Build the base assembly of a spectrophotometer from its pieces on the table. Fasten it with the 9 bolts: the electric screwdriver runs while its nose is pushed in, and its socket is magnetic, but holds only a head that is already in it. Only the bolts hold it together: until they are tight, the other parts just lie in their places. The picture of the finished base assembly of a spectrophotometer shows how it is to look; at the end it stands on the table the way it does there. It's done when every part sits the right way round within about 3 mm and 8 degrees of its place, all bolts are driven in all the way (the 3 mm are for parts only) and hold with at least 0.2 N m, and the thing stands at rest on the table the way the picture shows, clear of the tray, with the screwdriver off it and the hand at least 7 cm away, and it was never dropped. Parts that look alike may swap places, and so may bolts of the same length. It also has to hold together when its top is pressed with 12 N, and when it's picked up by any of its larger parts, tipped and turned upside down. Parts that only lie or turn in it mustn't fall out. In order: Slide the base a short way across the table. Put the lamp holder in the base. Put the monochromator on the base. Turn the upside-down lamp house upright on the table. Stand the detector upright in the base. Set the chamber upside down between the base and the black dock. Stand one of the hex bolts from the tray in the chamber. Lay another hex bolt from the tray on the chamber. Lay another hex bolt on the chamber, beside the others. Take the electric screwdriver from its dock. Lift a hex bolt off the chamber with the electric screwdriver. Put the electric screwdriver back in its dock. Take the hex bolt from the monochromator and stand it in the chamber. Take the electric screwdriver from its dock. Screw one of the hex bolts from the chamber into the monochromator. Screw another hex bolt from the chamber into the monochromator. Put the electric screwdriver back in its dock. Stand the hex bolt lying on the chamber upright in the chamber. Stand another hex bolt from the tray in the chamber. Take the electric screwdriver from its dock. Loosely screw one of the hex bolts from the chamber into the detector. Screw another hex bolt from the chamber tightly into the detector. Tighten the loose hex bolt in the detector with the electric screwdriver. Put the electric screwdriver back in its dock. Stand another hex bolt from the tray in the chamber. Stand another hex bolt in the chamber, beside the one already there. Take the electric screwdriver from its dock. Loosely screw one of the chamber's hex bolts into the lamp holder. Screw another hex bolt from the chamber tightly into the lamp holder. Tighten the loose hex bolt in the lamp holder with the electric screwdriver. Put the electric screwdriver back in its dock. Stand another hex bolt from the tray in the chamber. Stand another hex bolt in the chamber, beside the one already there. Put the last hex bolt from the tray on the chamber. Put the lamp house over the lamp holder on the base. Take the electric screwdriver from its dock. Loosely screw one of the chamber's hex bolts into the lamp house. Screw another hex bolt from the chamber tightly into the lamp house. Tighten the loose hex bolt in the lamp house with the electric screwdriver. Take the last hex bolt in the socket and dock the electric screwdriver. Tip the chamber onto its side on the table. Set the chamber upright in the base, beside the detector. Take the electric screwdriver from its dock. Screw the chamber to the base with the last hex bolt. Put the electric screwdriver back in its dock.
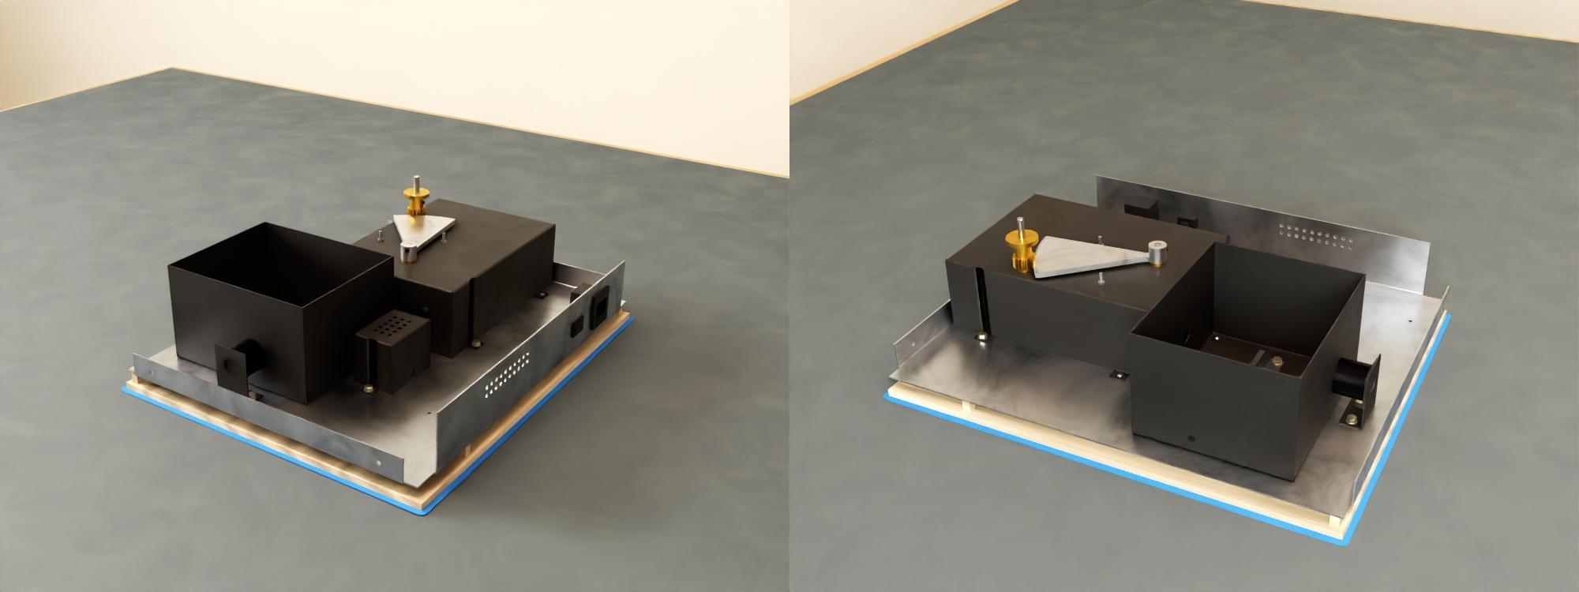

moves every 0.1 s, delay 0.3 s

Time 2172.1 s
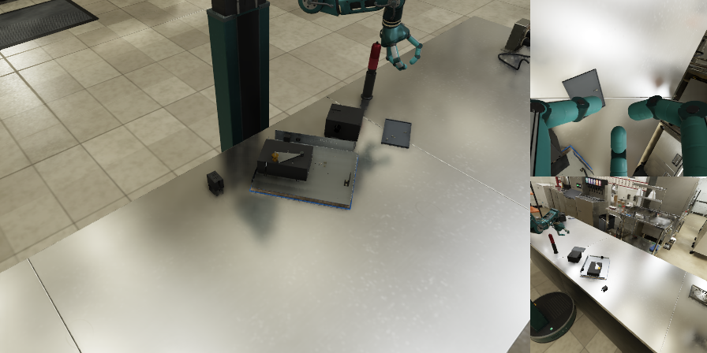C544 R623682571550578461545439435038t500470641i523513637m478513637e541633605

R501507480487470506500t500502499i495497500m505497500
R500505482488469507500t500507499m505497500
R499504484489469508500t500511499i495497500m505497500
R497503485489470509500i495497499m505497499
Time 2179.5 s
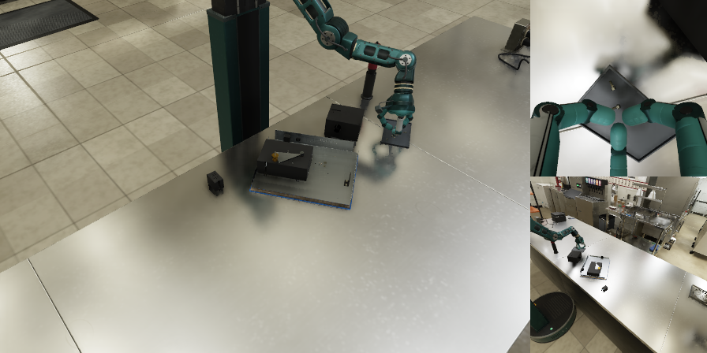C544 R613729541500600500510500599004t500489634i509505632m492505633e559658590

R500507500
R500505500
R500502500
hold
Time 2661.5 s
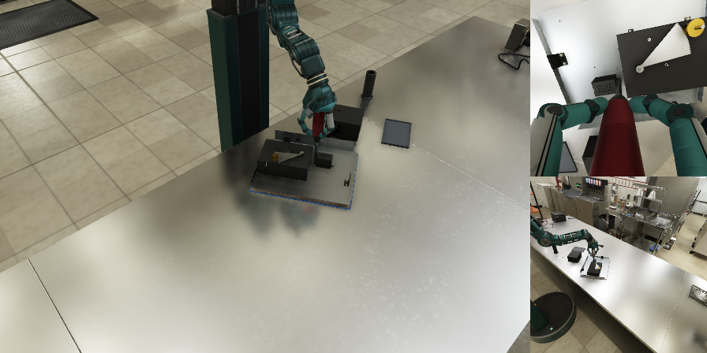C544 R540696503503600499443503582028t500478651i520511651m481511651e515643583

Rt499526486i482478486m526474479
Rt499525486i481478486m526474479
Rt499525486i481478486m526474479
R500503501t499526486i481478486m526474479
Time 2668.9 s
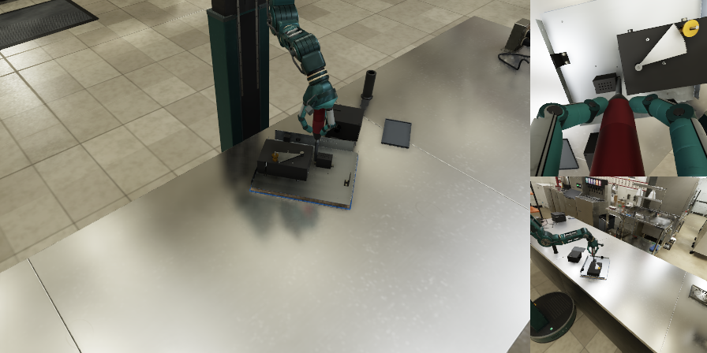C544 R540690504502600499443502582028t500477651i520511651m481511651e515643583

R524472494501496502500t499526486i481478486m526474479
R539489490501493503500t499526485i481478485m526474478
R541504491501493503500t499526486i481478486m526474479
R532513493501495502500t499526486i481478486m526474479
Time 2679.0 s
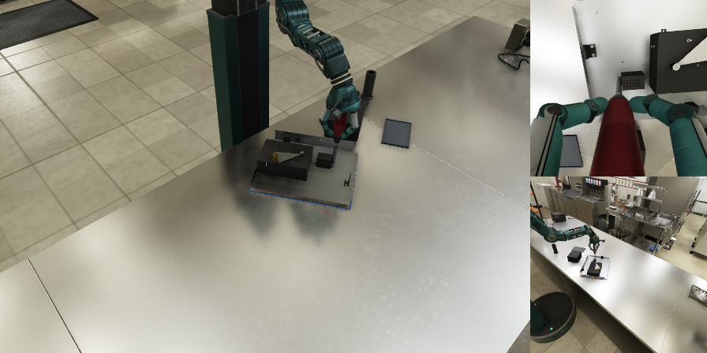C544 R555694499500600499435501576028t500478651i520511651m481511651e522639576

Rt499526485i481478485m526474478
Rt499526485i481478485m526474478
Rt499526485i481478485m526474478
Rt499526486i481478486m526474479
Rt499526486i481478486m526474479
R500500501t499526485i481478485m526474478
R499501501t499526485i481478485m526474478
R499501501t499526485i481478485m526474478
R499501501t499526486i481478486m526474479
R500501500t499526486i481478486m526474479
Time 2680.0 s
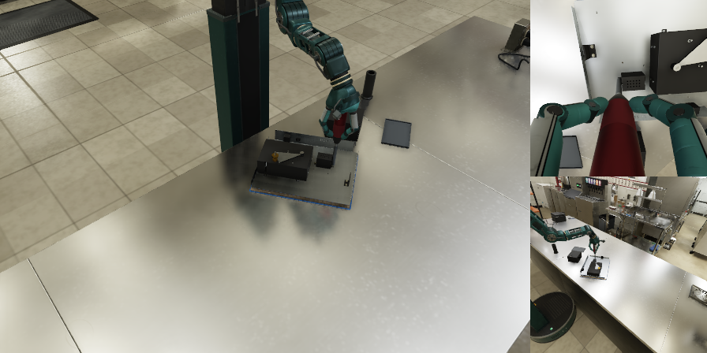C544 R555694499500600499435500576028t500478651i520511651m481511651e522639576

Rt499526486i481478485m526474479
Rt499526486i481478485m526474479
Rt499526486i481478485m526474479
R500501500t499526486i481478486m526474479
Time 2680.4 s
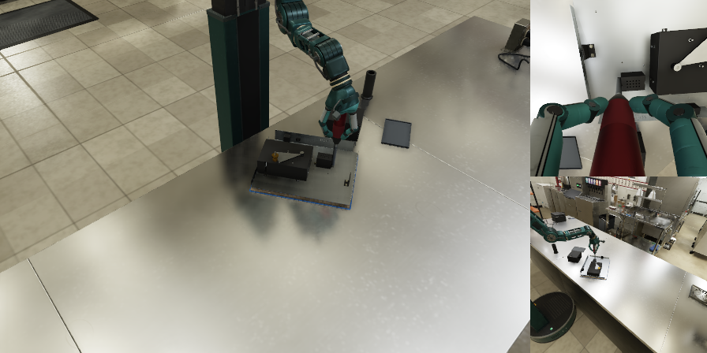C544 R555695499500600499435501576028t500478651i520511651m481511651e522639576

Rt499526486i481478486m526474479
Rt499526486i481478486m526474479
R500502500t499526486i481478485m526474479
R500505500t499526486i481478485m526474479
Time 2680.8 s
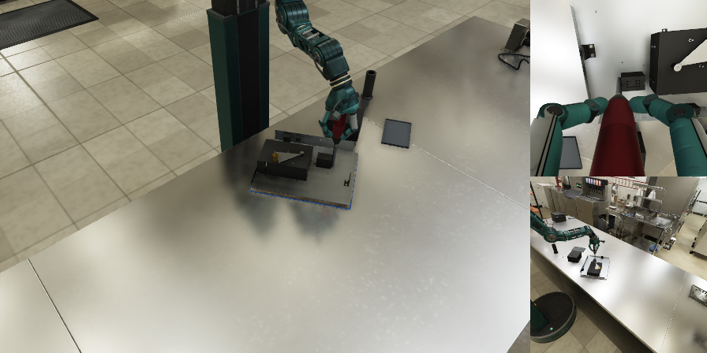C544 R555695499500600499435501576028t500478651i520511651m481511651e522639576

R500507500t499526486i481478485m526474479
Rt499526486i481478486m526474479
R500505500t499526486i481478486m526474479
Rt499526486i481478486m526474479
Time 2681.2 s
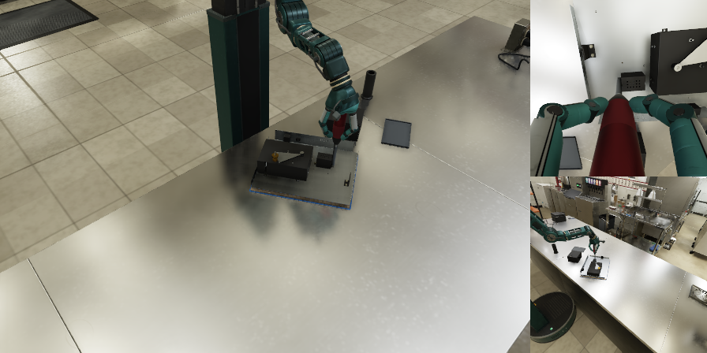C544 R555696499500600499435501576028t500478651i520511651m481511651e522639576

Rt499526486i481478486m526474479
Rt499526486i481478486m526474479
R500504501t499526486i481478486m526474479
Rt499526486i481478486m526474479
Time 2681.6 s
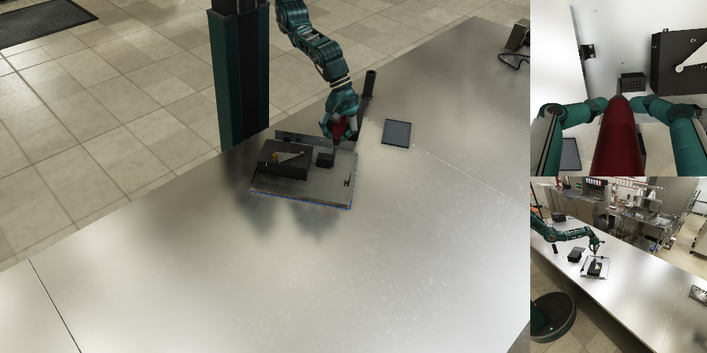C544 R555696499500600499435501576028t500478651i520511651m481511651e522639576

Rt499526486i481478486m526474479
R500504500t499526486i481478486m526474479
Rt499526486i481478486m526474479
Rt499526486i481478486m526474479
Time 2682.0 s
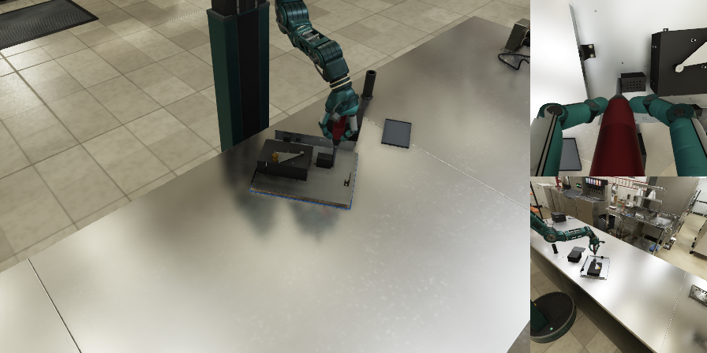C544 R555696499500600499435501576028t500478651i520511651m481511651e522639576

Rt499526486i481478486m526474479
Rt499526486i481478486m526474479
Rt499526486i481478486m526474479
Rt499526486i481478486m526474479
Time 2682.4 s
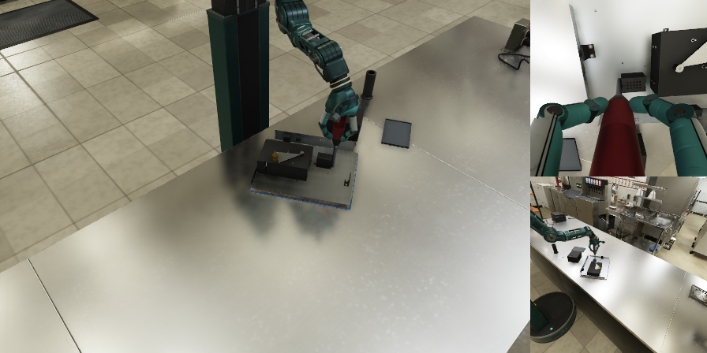C544 R555696499500600499435501576028t500478651i520511651m481511651e522639576

Rt499526486i481478486m526474479
Rt499526486i481478486m526474479
Rt499527484i480478485m526474478
Rt499526485i480478485m526474478
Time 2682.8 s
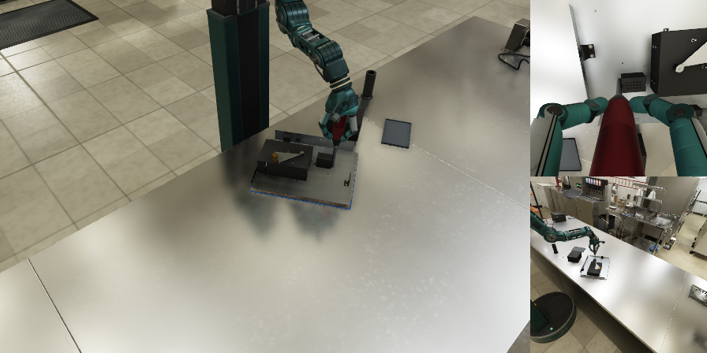C544 R555696499500600499435501576028t500478651i520511651m481511651e522639576

R500504500t499525486i480478485m526474478
Rt499525486i480478485m526474478
Rt499525486i480478485m526474478
Rt499526486i480478485m526474479
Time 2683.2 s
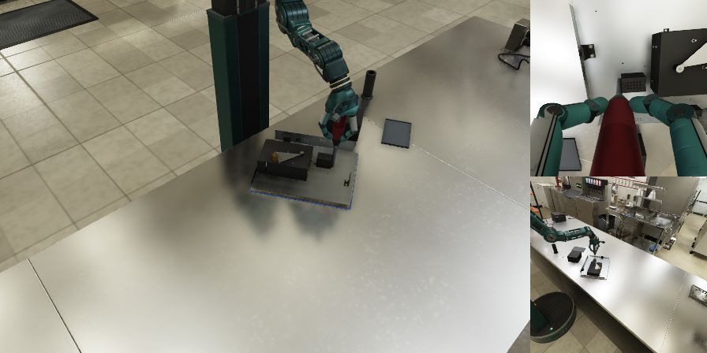C544 R555697499500600499435501576028t500478651i520511651m481511651e522639576

Rt499525486i480478485m526474479
Rt499525486i480478485m526474478
Rt499525486i480478485m526474478
Rt499526486i480478485m526474479
Rt499526486i480478485m526474479
Rt499525486i480478485m526474478
Rt499525486i480478485m527474478
Rt499525486i480478485m527474479
Rt499526486i480478485m526474479
Rt499526486i480478485m526474479
Rt499525486i480478485m527474478
Rt499525486i480478485m527474478
Rt499525486i480478485m527474479
R500502501t499526486i480478485m526474479
R500499501t499526486i480478485m527474479
R500498500t499525486i480478485m527474478
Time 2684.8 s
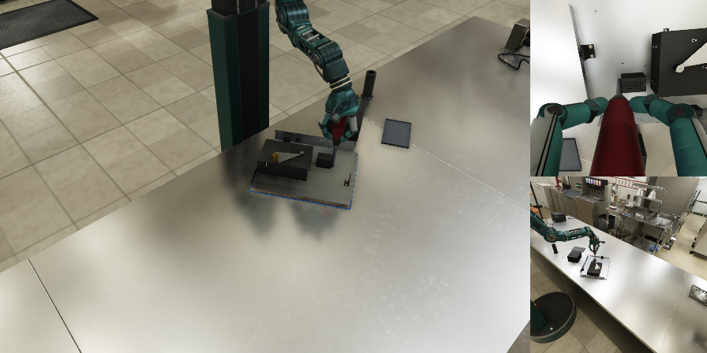C544 R555697499500600499435501576028t500478651i520511651m481511651e522639576

Rt499525486i480478485m527474478
Rt499525486i480478485m527474478
Rt499526486i480478485m527474479
Rt499526486i480478485m527474479
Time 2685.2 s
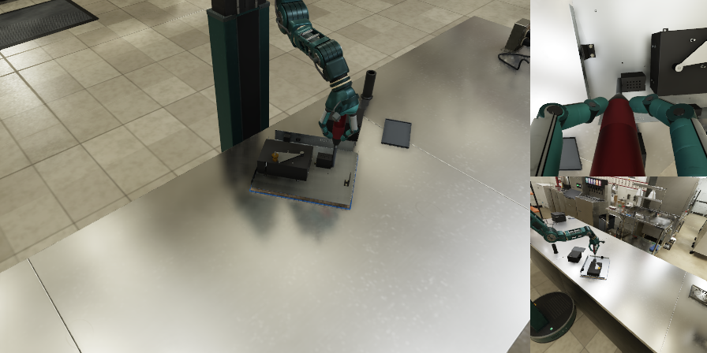C544 R555696499500600499435501576028t500478651i520511651m481511651e522639576

Rt499525486i480478485m527474478
Rt499525486i480478485m527474478
Rt499525486i480478485m527474478
Rt499526486i480478485m527474478
Rt499526486i480478485m527474478
Rt499525486i480478485m527474478
Rt499525486i480478485m527474478
Rt499525486i480478485m527474478
Rt499526486i480478485m527474478
Rt499526486i480478485m527474478
Rt499525486i480478485m527474478
Rt499525486i480478485m527474478
Rt499525486i480478485m527474478
Rt499526486i480478485m527474478
Rt499526486i480478485m527474478
Rt499525486i480478485m527474478
Rt499525487i480478485m527474479
Rt499525486i480478485m527474478
Rt499526486i480478485m527474478
Rt499526486i480478485m527474478
Rt499525486i480478485m527474478
Rt499525486i480478484m527475478
Rt499525486i480478485m527475478
Rt499526486i480478485m527475478
Rt499526486i480478485m527475478
Rt499525486i480478485m527475478
Rt499525486i480478484m527475478
Rt499525486i480478485m527475478
Rt499526486i480478485m527475478
Rt499526486i480478485m527475478
Rt499525486i480478485m527475478
Rt499525486i480478484m527475478
Rt499525486i480478485m527475478
Rt499526486i480478485m527475478
Rt499526486i480478485m527475478
R500497500t499525486i480478485m527475478
R500492500t499525486i480478484m527475478
R501483500t499525486i480478484m527475478
R502474500t499526486i480478485m527475479
R502465501t499526486i480478485m527475479
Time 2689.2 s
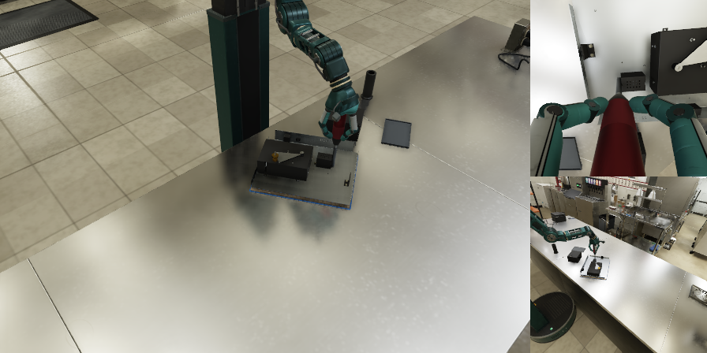C544 R555695500500600499435500576028t500477651i520511651m481511651e522639576

R503459502500499500500t499526486i480478485m527475479
R503467515500493500500t499526486i480478485m527475478
R503481532500487500500t499526486i480478485m527475478
R503491544501483500500t499526486i480478485m527475478
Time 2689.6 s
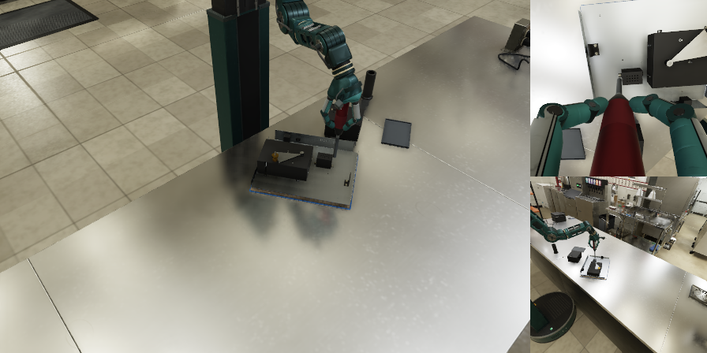C544 R556682500500600499434501576028t500478651i520511651m481511651e523638575

R503493546501482500500t499526486i480478485m527475478
R502494546501482500500t499526486i480478485m527475478
R502495545501482500500t499526486i480478485m527475478
R502496544501482500500t499526486i480478485m527475478
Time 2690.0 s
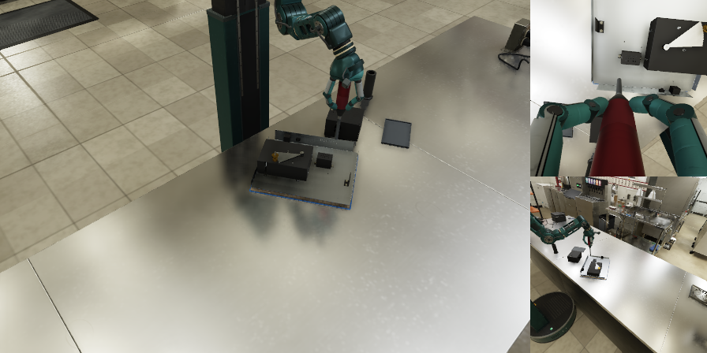C544 R557676516500600498419501559028t500478651i520511651m481511651e521643584

R501496544501482500500t499526486i480478485m527475478
R501497545501482500500t499526486i480478485m527475478
R502499546501482500500t499526486i479478485m527475478
R502501543501483500500t499526486i479478485m527475478
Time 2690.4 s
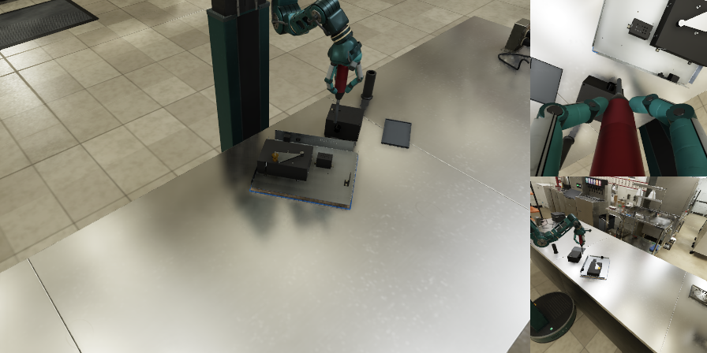C544 R558674535500600499407501536028t500478651i520511651m481511651e518648595

R502501539501484500500t499526486i480478485m527475478
R502501532501487500500t499526486i479478485m527475478
R502501523501491500500t499526486i479478485m527475478
R501500513501495500500t499526486i479478485m527475478
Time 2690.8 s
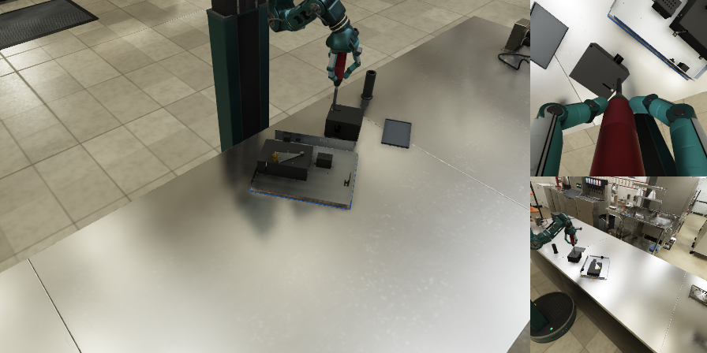C544 R560674553500600499401501511028t500478651i520511651m481511651e515650606

Rt499526486i479478485m527475478
Rt499526486i479478485m527475478
Rt499526486i479478485m527475478
Rt499526486i479478485m527475478
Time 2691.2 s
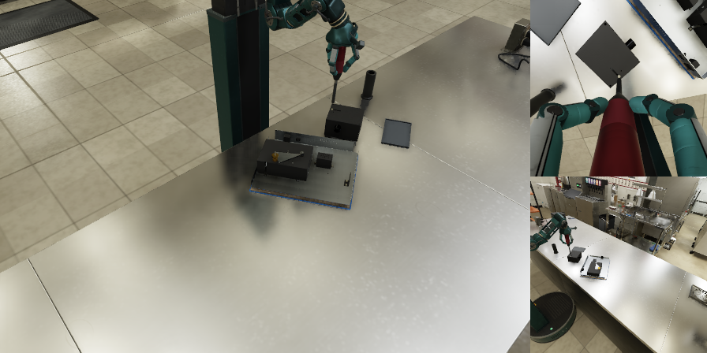C544 R560675560500600500400500502028t500478651i520511651m481511651e513651609

Rt499526486i479478485m527475478
Rt499526486i479478485m527475478
Rt499526486i479478485m527475478
Rt499526486i479478485m527475478
Rt499526486i479478485m527475478
Rt499526486i479478485m527475478
Rt499526486i479478484m527475478
Rt499526486i479478484m527475478
Rt499526486i479478485m527475478
Rt499526486i479478485m527475478
Rt499526486i479478485m527475478
Rt499526486i479478484m527475478
Rt499526486i479478484m527475478
Rt499526486i479478484m527475478
Rt499526486i479478485m527475478
Rt499526486i479478485m527475478
Rt499526486i479478484m527475478
Rt499526486i479478484m527475478
Rt499526486i479478484m527475478
Rt499526486i479478485m527475478
Rt499526486i479478485m527475478
Rt499526486i479478484m527475478
Rt499526486i479478484m527475478
Rt499526486i479478484m527475478
Rt499526486i479478484m527475478
Rt499526486i479478484m527475478
Rt499526486i479478484m527475478
Rt499526486i479478484m527475478
Rt499526486i479478484m527475478
Rt499526486i479478484m527475478
Rt499526486i479478484m527475478
Rt499526486i479478484m527475478
Rt499526486i479478484m527475478
Rt499526486i479478484m527475478
Rt499526486i479478484m527475478
Rt499526486i479478484m527475478
Rt499526486i479478484m527475478
Rt499526486i479478484m527475478
Rt499526486i479478484m527475478
Rt499526486i479478484m527475478
Rt499526486i479478484m527475478
Rt499526486i479478484m527475478
Rt499526486i479478484m527475478
R500500500t499526486i479478484m527475478
R500505500t499526486i479478484m527475478
R500511500t499526486i479478484m527475478
R501513499t499526486i479478484m527475478
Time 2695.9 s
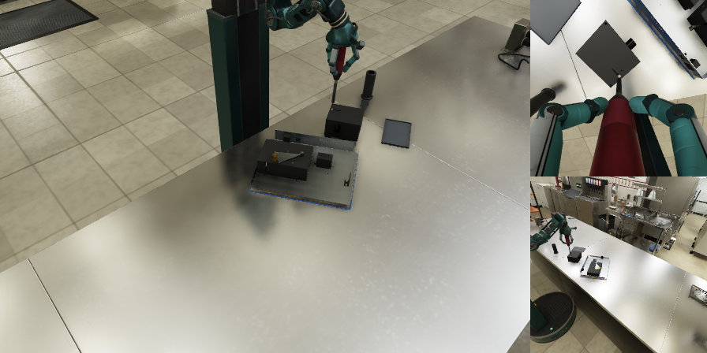C544 R560675560500600500400500502028t500478651i520511651m481511651e513651609

R501510499t499526486i479478484m527475478
R500505500t499526486i479478484m527475478
Rt499526486i479478484m527475478
Rt499526486i479478484m527475478
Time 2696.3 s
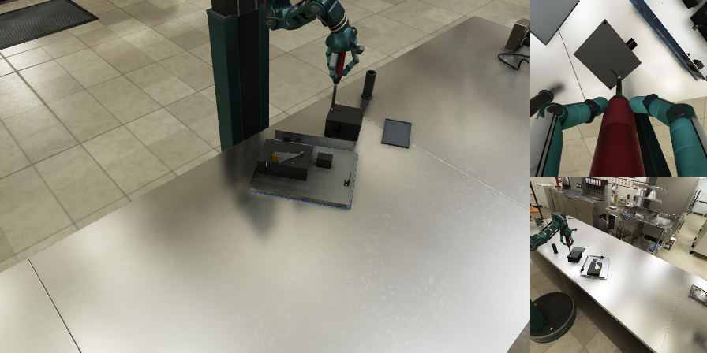C544 R561680559500600500400500502028t500478651i520511651m481511651e512651611

Rt499526486i479478484m527475478
Rt499526486i479478484m527475478
Rt499526486i479478484m527475478
Rt499526486i479478484m527475478
Rt499526486i479478484m527475478
R500500500t499526486i479478484m527475478
R500501500t499526486i479478484m527475478
R499502501t499526486i479478484m527475478
R499502501t499526486i479478484m527475478
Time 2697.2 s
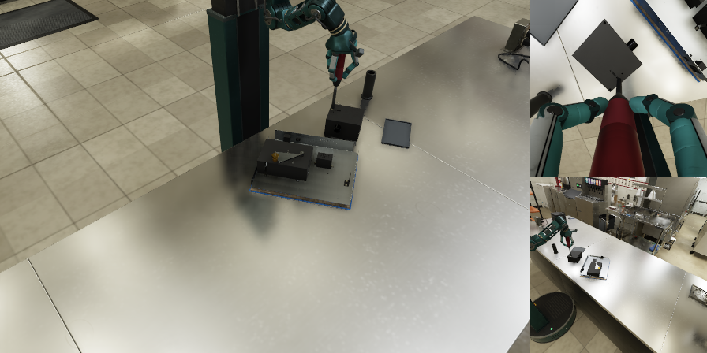C544 R561680559500600500400500502028t500478651i520511651m481511651e512651611

Rt499526486i479478484m527475478
R500500500t499525486i479478484m527475478
Rt499525486i479478484m527475478
Rt499525486i479478484m527475478
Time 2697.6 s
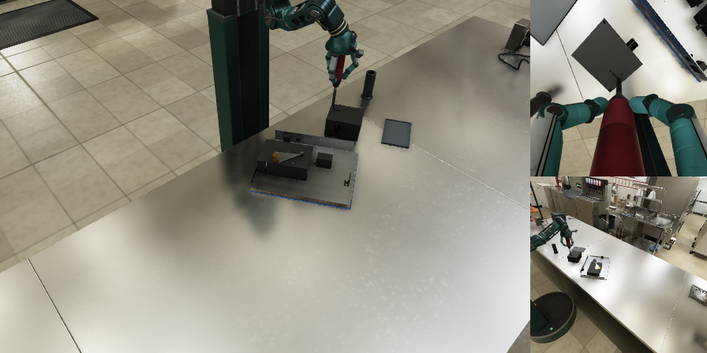C544 R561681559501600500400501502028t500478651i520511651m481511651e512651612

Rt499526486i479478484m527475478
Rt499526486i479478484m527475478
Rt499526486i479478484m527475478
Rt499525486i479478484m527475478
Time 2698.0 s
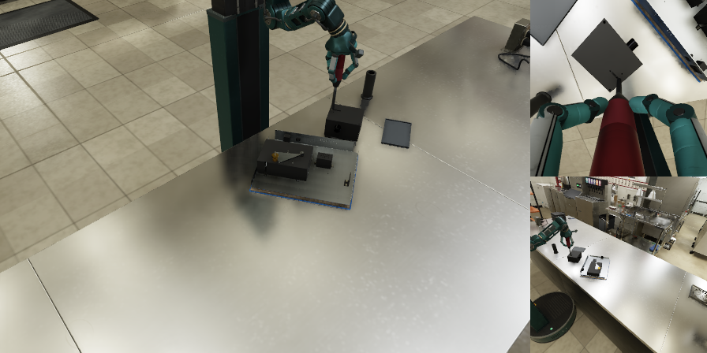C544 R561681559500600500400500502028t500478651i520511651m481511651e512651612

Rt499525486i479478484m527475478
Rt499526486i479478484m527475478
Rt499526486i479478484m527475478
R499501500t499525486i479478484m527475478
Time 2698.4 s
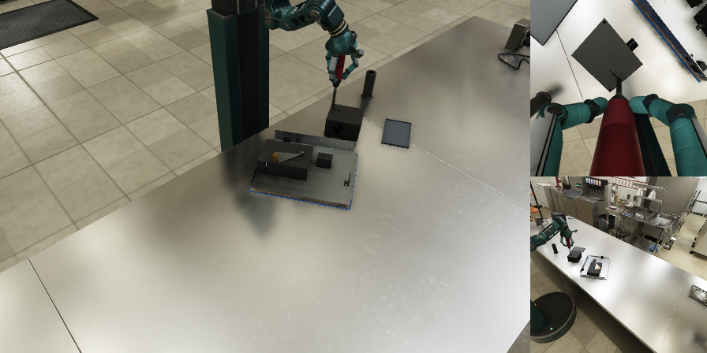C544 R561681559500600500400500502028t500478651i520511651m481511651e512651612

R498501501t499525486i479478484m527475478
R496501501t499525486i479479484m527475478
R495501502t499525486i479478484m527475478
Rt499525486i479479484m527475478
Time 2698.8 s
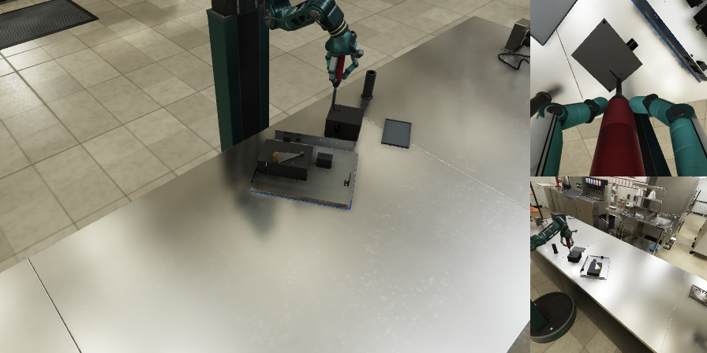C544 R560681560501600500400501502028t500478651i520511651m481511651e512651612

Rt499525487i479479485m527475478
Rt499525487i479478485m527475478
Rt499525486i479478484m527475478
Rt499525486i479478484m527475478
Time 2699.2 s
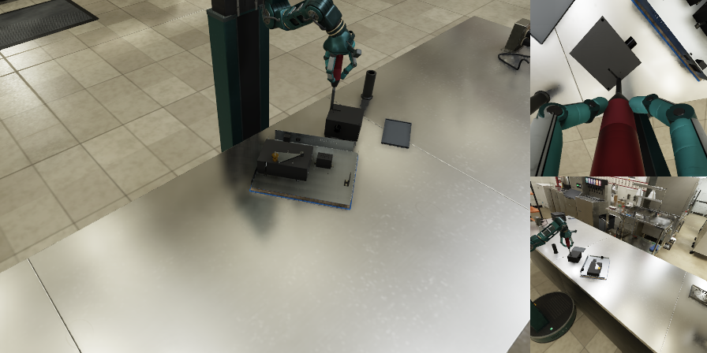C544 R559682560501600499400501502028t500477651i520511651m481511651e511651613

Rt499525486i479478484m527475478
Rt499525486i479478484m527475478
Rt499525486i479478484m527475478
Rt499525486i479478484m527475478
Rt499525486i479478484m527475478
Rt499525486i479478484m527475478
Rt499525486i479478484m527475478
Rt499525486i479478484m527475478
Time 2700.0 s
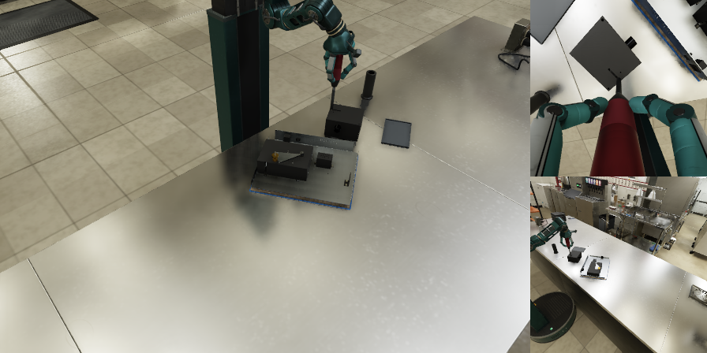C544 R559682560501600499400501502028t500477651i520511651m481511651e511651613

Rt499525486i479478484m527475478
Rt499525486i479478484m527475478
Rt499525486i479478484m527475478
Rt499525486i479478484m527475478
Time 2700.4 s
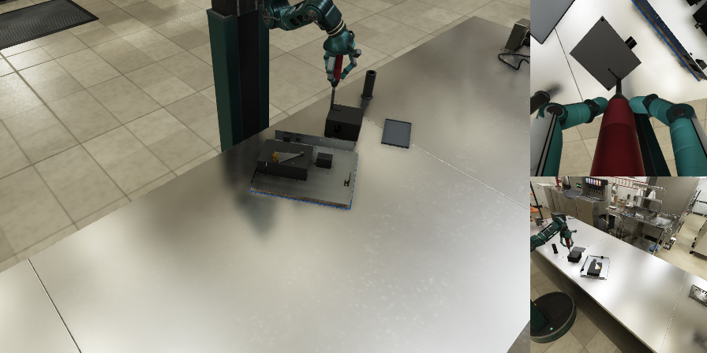C544 R559682560501600499400501502028t500477651i520511651m481511651e511651613

Rt499525486i479478484m527475478
Rt499525486i479478484m527475478
Rt499525486i479478484m527475478
Rt499525486i479478484m527475478
Rt499525486i479478484m527475478
R499502500t499525486i479478484m527475478
R499504500t499525486i479478484m527475478
Rt499525487i479478485m527475478
R499503500t499525487i479478485m527475478
Rt499525487i479478485m527475478
R500502500t499525487i479478485m527475478
Rt499525487i479478485m527475478
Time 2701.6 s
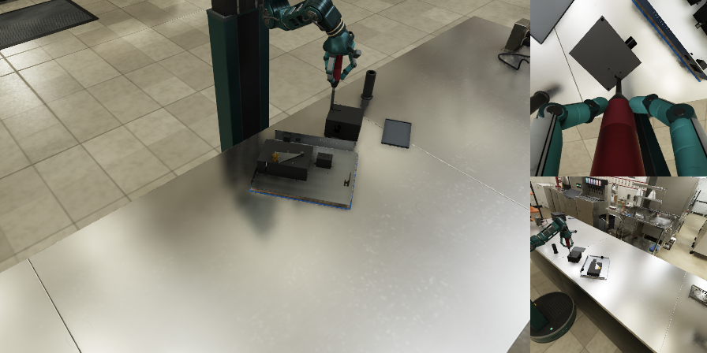C544 R559682560501600499400501502028t500477651i520511651m481511651e511651613

Rt499525486i479478484m527475478
Rt499525486i479478484m527475478
Rt499525486i479478484m527475478
R501501500t499525487i479478485m527475478
R502500499t499525487i479478485m527475478
R503499499t499526486i479478484m527475478
R504498499t499526486i479478485m527475478
R503496499t499526485i479478484m527475478
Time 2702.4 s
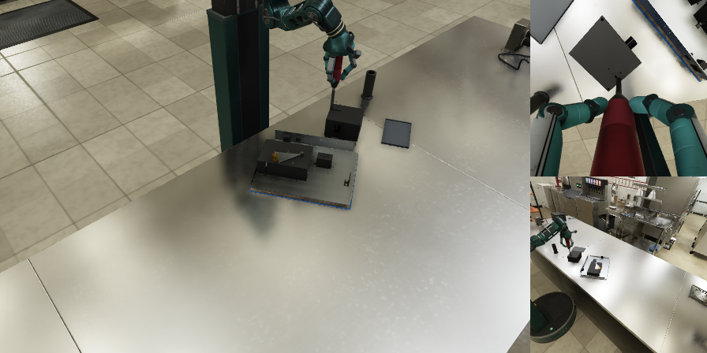C544 R559682560501600500400501502028t500477651i520511651m481511651e511651613

R501493499t499526486i479478485m527475478
R500491499t499526486i479478485m527475478
R499489500t499526486i479478485m527475478
R497487497t499526486i479478485m527475478
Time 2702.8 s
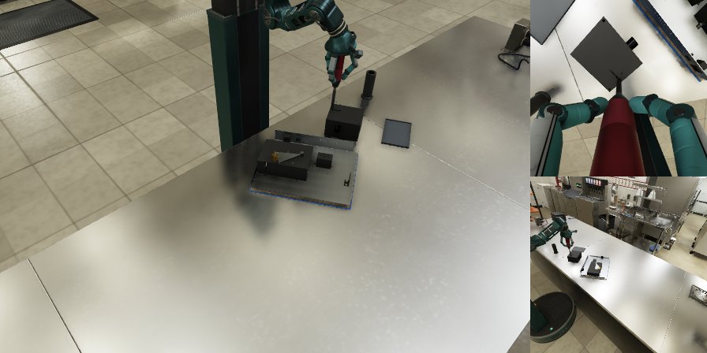C544 R560681560500600500400500502028t500478651i520511651m481511651e512651612

R495486492t499526486i479478484m527475478
R495489491t499526486i479478485m527475478
R497494495t499526486i479478485m527475478
Rt499526486i479478485m527475478
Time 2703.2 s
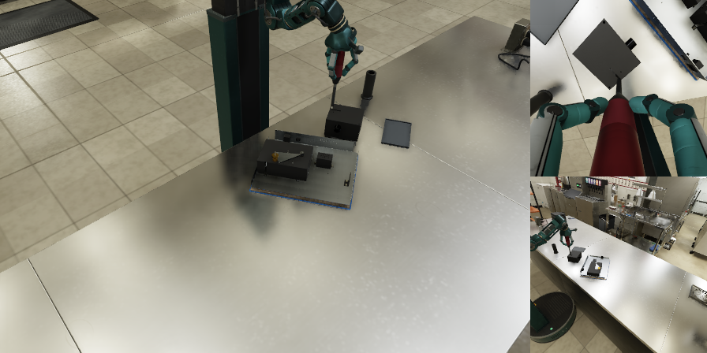C544 R559677559500600500400501502028t500478651i520511651m481511651e513651609

Rt499526486i479478484m527475478
Rt499526486i479478484m527475478
R500499500t499526486i479478484m527475478
Rt499526486i479478485m527475478
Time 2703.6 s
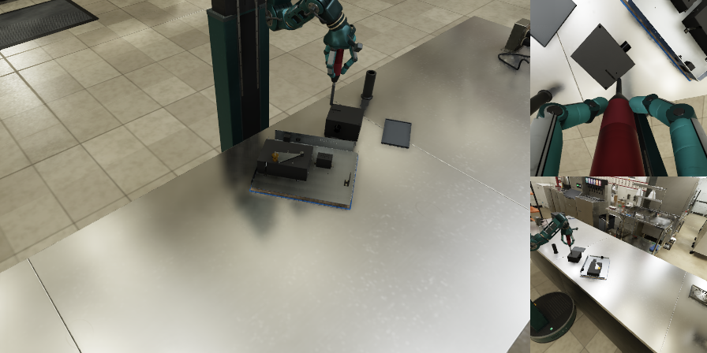C544 R558675557500600500400500502028t500478651i520511651m481511651e514650608

Rt499526486i479478485m527475478
Rt499526486i479478484m527475478
Rt499526486i479478484m527475478
Rt499526486i479478484m527475478
Rt499526486i479478484m527475478
Rt499526486i479478484m527475478
Rt499526486i479478484m527475478
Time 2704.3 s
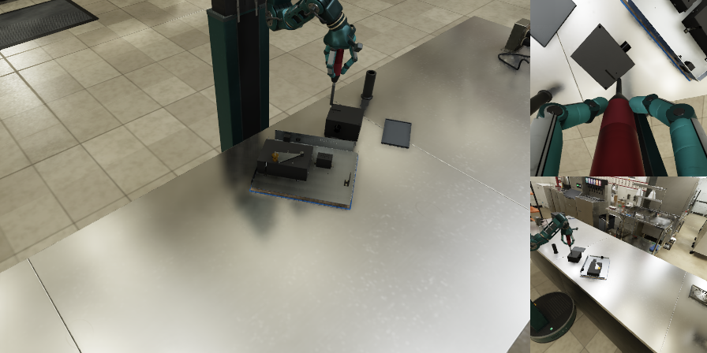C544 R558675557500600500400500502028t500478651i520511651m481511651e514650608

Rt499526486i479478484m527475478
Rt499526486i479478484m527475478
Rt499526486i479478484m527475478
Rt499526486i479478484m527475478
Rt499526486i479478484m527475478
Rt499526486i479478484m527475478
Rt499526486i479478484m527475478
Rt499526486i479478484m527475478
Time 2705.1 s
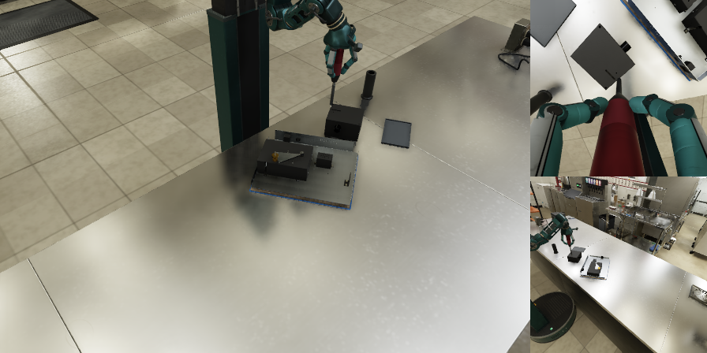C544 R558675557500600500400500502028t500478651i520511651m481511651e514650608

Rt499526486i479478484m527475478
Rt499526486i479478484m527475478
Rt499526486i479478484m527475478
Rt499526486i479478484m527475478
Rt499526486i479478484m527475478
Rt499526486i479478484m527475478
Rt499526486i479478484m527475478
Rt499526486i479478484m528475478
Rt499526486i479478484m528475478
Rt499526486i479478484m528475478
